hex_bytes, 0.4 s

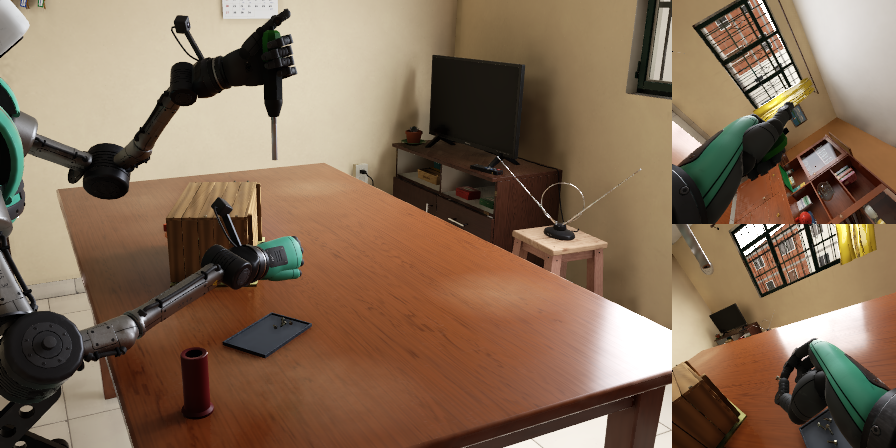R -113 452 1233, -17 45 88, 95 -18 27, 0, tips 18 39 106, 20 52 108, 7 45 63, -10 43 56, -22 42 51. L -80 61 1219, 67 -23 -70, -69 14 -71, 0, tips 67 -94 79, 21 -37 82, 5 -28 71, -11 -29 70, -29 -44 76. Base. Camera 582, 0 30 95, 100 0 0

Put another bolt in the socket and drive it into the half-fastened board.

95E8787A965CAFE922FFF8008008008008008008008008008008008008008008007D67FF8718A77E383FFFF800800800800800800800800800800800800800800800800800800
